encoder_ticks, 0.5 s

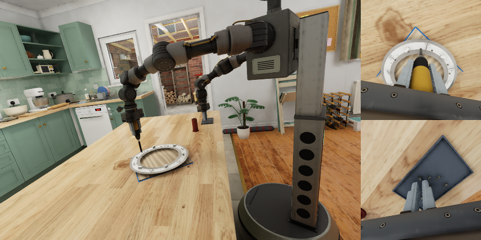R joints 75 -1 -112 50 -66 4 -31, 575 -82 28, -5 0 -100, -9 -100 1, 8. L joints 90 38 -128 39 -65 28 -83, 601 557 153, -1 0 -100, 0 -100 0, 30. Torso joints 797. Base. Camera -186 1061 440, 65 -71 -28, -76 -63 -15
2903,2040,774,2614,1301,2099,1694,8,3073,2481,597,2496,1309,2371,1106,30,797,0,0,2048

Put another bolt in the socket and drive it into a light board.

2893,2032,767,2592,1310,2104,1684,9,3071,2488,604,2506,1315,2357,1111,1,797,0,0,2048
